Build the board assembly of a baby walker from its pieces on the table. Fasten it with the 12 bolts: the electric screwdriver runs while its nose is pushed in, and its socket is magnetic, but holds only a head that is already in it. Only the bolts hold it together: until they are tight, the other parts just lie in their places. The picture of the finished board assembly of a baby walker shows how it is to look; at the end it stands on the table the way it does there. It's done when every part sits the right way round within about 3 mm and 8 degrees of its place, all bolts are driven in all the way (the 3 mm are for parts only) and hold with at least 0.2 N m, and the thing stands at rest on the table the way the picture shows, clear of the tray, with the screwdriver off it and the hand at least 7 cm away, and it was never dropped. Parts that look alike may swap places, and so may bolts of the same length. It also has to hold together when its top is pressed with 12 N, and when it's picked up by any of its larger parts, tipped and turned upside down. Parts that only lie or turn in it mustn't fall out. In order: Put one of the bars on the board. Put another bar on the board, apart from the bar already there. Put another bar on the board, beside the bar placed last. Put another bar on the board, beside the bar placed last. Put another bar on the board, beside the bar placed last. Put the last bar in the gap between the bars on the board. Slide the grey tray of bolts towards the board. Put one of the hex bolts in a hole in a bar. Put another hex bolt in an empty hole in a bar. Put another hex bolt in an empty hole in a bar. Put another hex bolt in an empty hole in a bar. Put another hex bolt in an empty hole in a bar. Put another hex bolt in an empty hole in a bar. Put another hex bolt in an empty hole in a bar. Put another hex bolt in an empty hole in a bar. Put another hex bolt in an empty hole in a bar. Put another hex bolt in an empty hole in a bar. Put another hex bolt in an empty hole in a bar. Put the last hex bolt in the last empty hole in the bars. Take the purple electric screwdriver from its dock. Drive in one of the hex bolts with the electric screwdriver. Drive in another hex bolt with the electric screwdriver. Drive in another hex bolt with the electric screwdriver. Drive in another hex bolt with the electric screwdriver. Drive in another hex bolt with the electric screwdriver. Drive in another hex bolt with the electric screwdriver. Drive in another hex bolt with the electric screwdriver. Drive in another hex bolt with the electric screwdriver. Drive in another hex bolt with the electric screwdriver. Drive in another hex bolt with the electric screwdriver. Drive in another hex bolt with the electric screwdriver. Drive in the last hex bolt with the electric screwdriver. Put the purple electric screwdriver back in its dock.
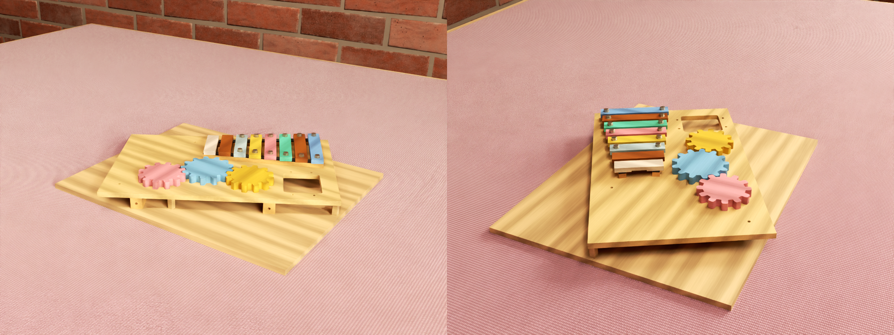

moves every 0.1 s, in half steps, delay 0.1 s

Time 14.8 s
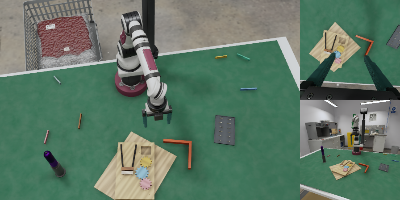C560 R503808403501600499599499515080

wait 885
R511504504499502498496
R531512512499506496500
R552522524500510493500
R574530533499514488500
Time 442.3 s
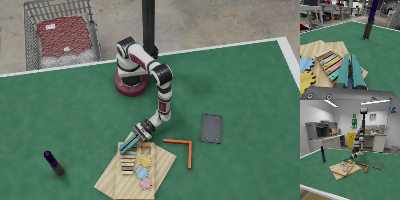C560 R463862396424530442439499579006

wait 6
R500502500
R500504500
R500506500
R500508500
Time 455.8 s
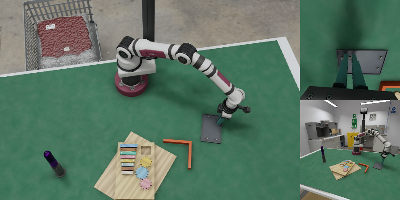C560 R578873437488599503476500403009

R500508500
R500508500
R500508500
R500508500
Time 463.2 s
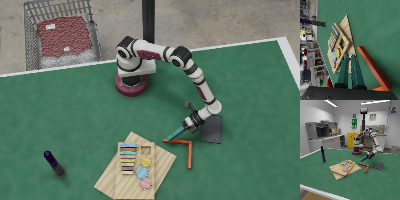C560 R515862410425557466547581534006

R454492482531466532500
R454492482532466533500
R453492483534468532500
R453492483534468532500
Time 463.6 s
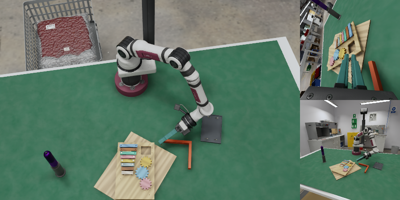C560 R505860406422548459516577562006

R455492483534470532500
R455492483533470535500
R455492483533470535500
R454492482535472534500
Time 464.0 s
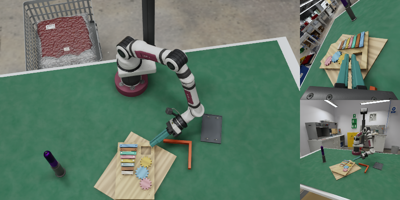C560 R495858402422541453482558579006

R455494483535474534500
R454494484535474534500
R454496484535474534500
R457502485533476535500
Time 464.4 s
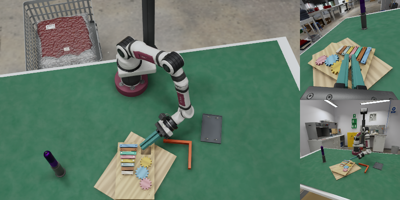C560 R484857398422534447454527585006

R461510487532476533500
R474518492524484522500
R489522498
R497518500501498502500
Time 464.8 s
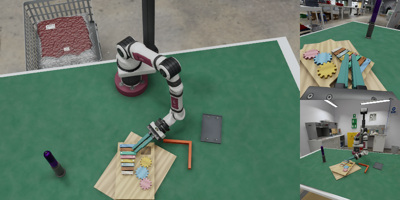C560 R477859396424530443440500580006

hold
hold
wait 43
R500502500
R500504500
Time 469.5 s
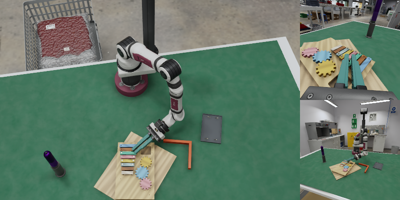C560 R477861396424530442440500580006

R500506500502500499500
hold
hold
R500500500
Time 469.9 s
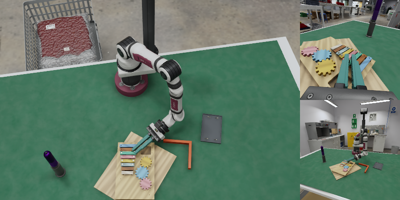C560 R477862396424531443440500580006

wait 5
R500502500
R500504500
R500506500
R500508500
R500508500
